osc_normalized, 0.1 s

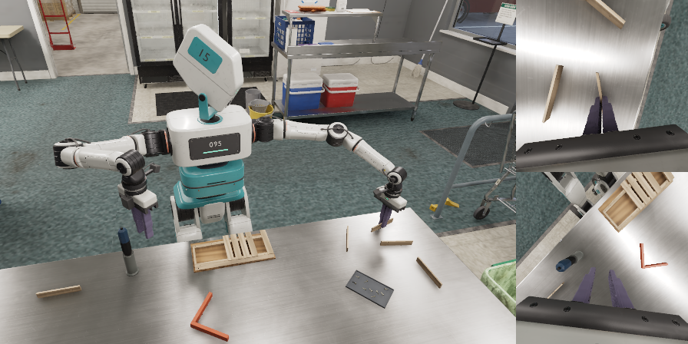R 430 -300 263, 0 0 -100, 84 55 0, 32. L 412 685 18, 0 0 -100, -98 -21 0, 4. Base. Camera 1308 -239 1035, -79 28 -55, 32 95 3

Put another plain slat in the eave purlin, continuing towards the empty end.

[0.000, 0.000, 0.000, 0.000, 0.000, 0.000, 0.50, 0.034, -0.021, 0.008, 0.000, 0.000, 0.000, 1.00, 0.000, 0.000, 0.000]
